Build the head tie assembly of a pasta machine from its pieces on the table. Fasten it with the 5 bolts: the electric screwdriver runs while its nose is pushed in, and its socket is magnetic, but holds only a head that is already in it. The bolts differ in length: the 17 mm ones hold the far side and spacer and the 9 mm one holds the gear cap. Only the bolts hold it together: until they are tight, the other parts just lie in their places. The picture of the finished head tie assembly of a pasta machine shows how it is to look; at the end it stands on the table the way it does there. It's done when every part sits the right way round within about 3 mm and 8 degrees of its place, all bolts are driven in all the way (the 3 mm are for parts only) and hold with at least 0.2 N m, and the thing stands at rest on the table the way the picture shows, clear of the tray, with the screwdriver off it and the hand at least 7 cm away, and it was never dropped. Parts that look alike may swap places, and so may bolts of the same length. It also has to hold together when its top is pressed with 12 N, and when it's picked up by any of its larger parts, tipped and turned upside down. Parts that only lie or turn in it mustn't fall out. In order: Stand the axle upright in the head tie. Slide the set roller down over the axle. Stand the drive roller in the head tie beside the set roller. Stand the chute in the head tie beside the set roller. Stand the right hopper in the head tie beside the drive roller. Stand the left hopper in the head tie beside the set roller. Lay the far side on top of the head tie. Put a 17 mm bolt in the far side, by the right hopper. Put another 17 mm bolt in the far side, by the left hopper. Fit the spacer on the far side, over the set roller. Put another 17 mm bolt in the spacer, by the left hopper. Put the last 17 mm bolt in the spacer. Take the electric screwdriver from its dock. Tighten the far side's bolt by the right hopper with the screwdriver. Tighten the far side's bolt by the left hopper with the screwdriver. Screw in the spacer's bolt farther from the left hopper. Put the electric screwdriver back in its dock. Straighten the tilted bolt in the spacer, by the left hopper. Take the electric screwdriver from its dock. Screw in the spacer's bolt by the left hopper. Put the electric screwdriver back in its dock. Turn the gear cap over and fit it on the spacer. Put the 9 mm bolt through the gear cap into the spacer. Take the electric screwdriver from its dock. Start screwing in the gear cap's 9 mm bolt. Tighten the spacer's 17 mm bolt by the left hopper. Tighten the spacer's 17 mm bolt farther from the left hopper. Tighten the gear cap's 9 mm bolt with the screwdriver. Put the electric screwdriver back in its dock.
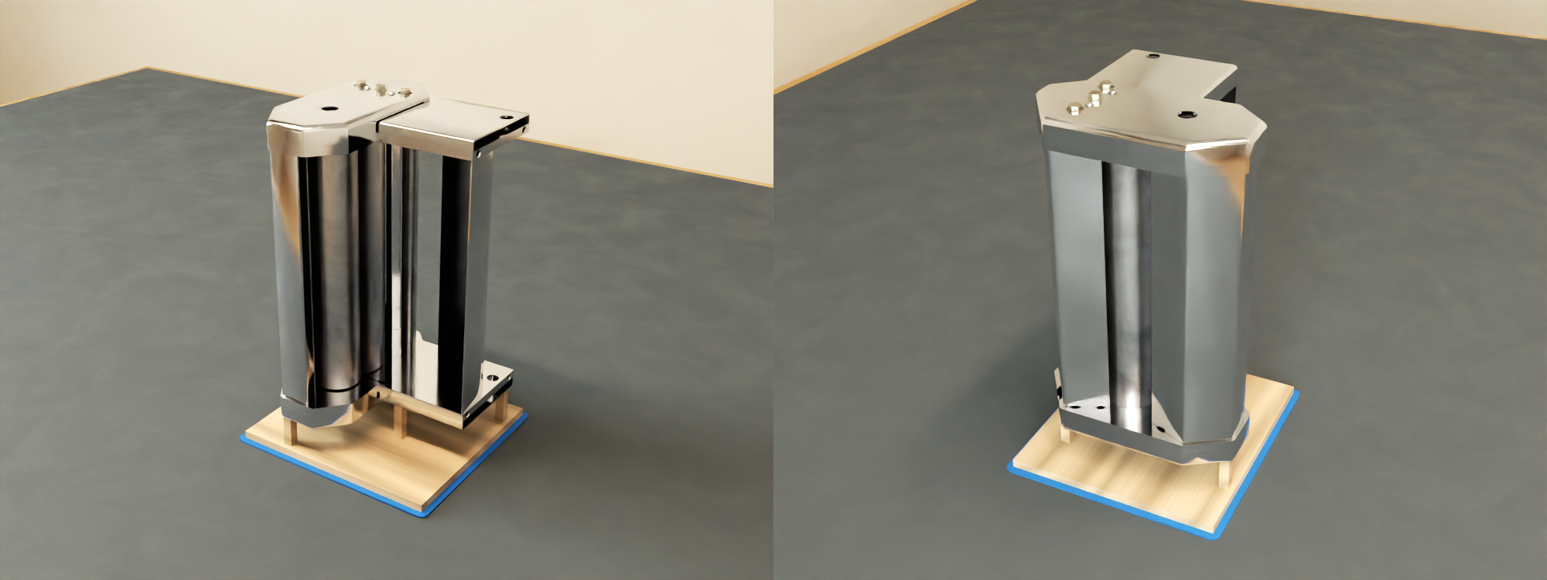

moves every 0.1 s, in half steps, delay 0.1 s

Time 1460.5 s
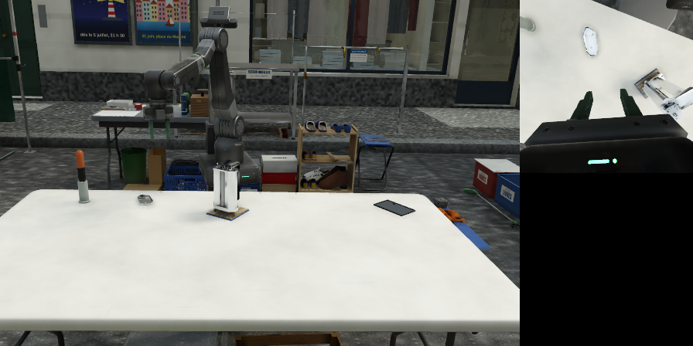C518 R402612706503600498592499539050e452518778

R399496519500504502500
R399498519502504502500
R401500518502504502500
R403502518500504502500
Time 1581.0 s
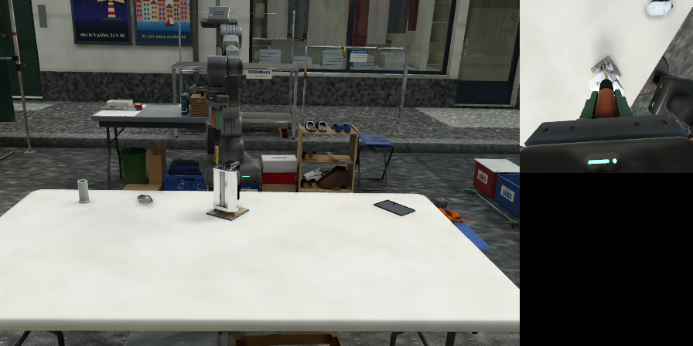C518 R462597695501600500452500588030e470515784

hold
hold
hold
hold
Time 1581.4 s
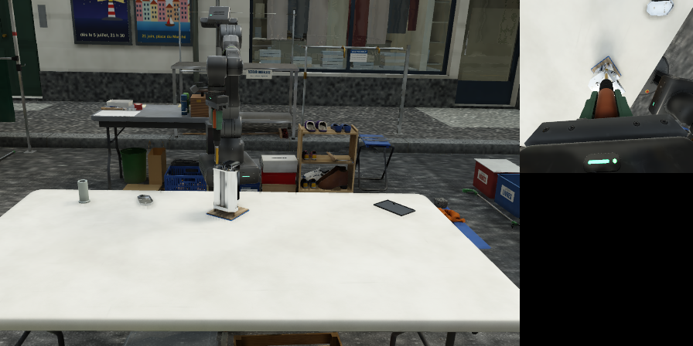C518 R462597695501600500452500588030e470515784

hold
hold
hold
hold
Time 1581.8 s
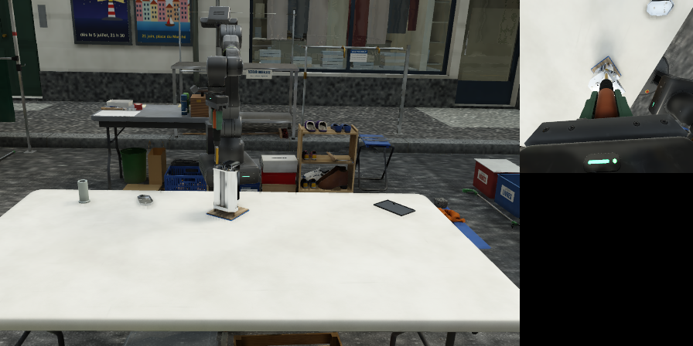C518 R462597695501600500452500588030e470515784

hold
hold
hold
hold
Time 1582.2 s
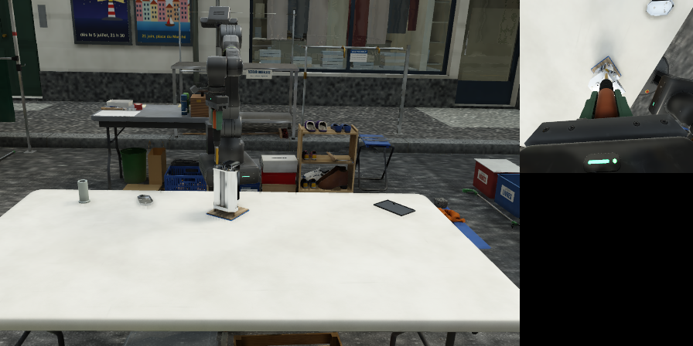C518 R462598695501600500452500588030e470515784

hold
hold
hold
hold
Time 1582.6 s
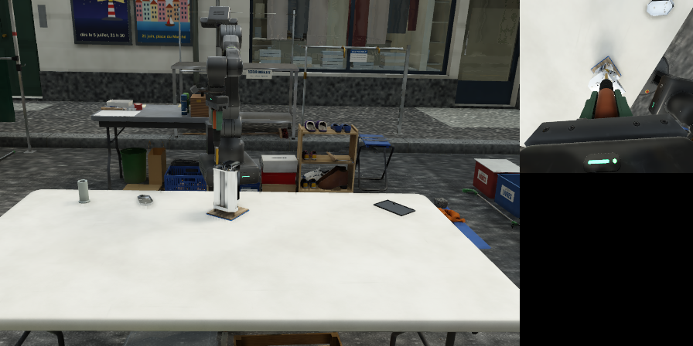C518 R462598695501600500452500588030e470515784

hold
hold
hold
hold
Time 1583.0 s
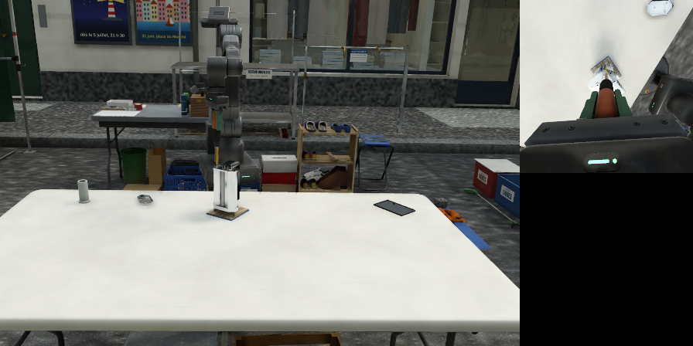C518 R462598695501600500452500588030e470515784

hold
hold
hold
hold
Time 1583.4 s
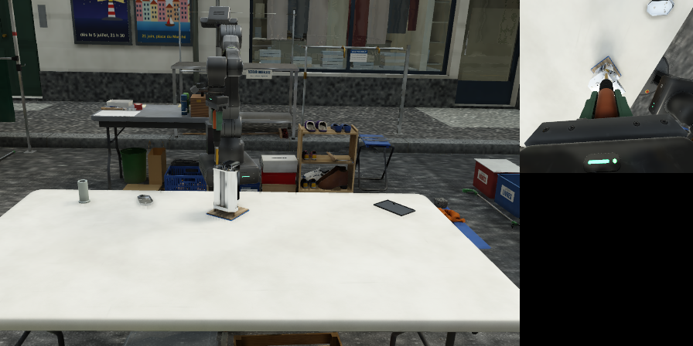C518 R462598695501600500452500588030e470515784

hold
hold
R500504500
R500502500
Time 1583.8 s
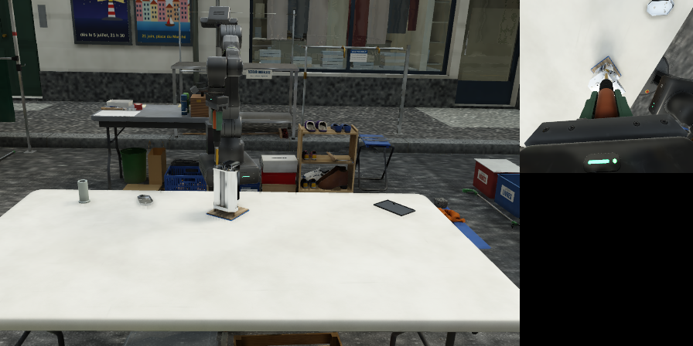C518 R462598695501600500452500588030e470515784

R500500500
R500498502
R500498502
hold
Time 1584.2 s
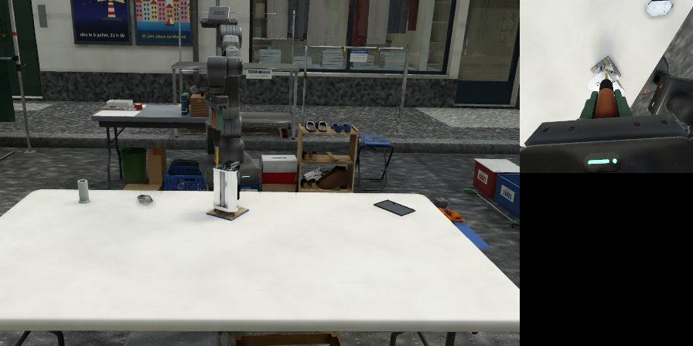C518 R462597695501600500452500588030e470515784

hold
hold
hold
hold
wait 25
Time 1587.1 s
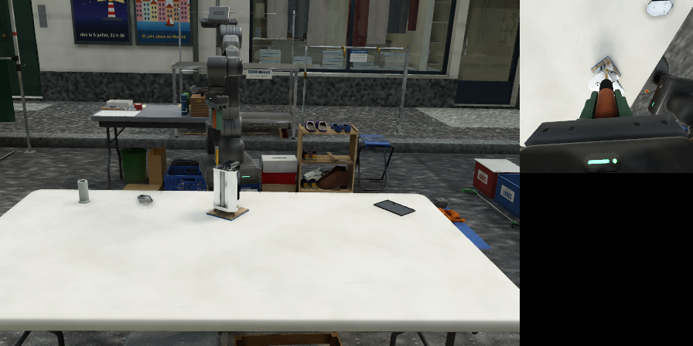C518 R462597695501600500452500588030e470515784

hold
hold
hold
hold
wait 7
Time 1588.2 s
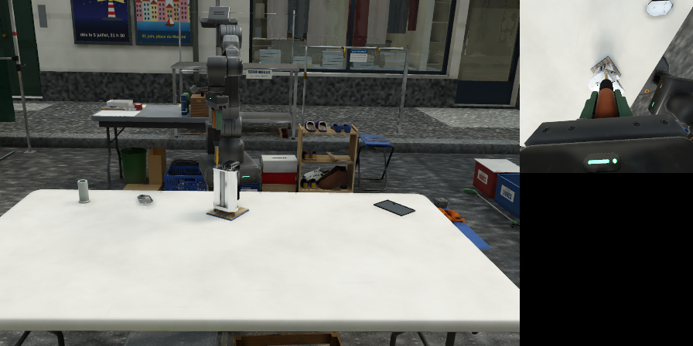C518 R462597695501600500452500588030e470515784

hold
hold
hold
hold
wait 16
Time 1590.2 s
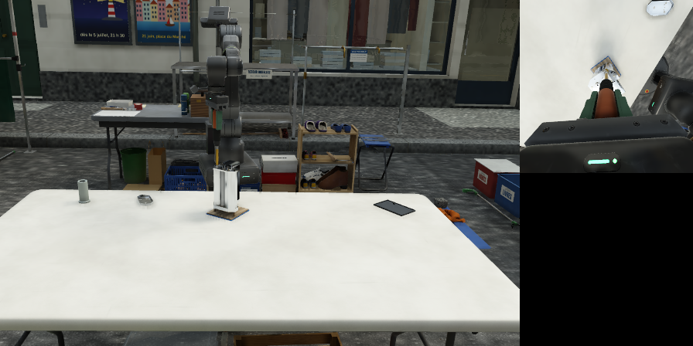C518 R462597695501600500452500588030e470515784

hold
hold
hold
hold
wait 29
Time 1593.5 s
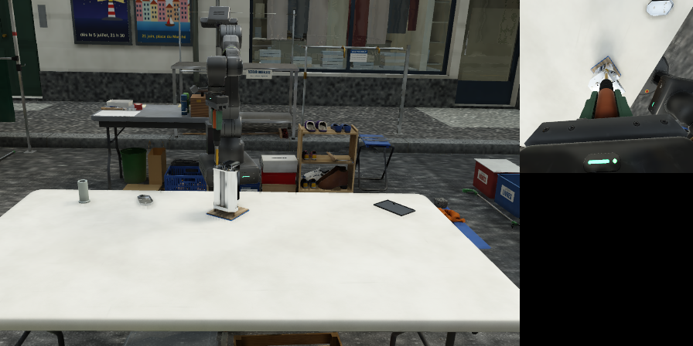C518 R462597695501600500452500588030e470515784

hold
hold
hold
hold
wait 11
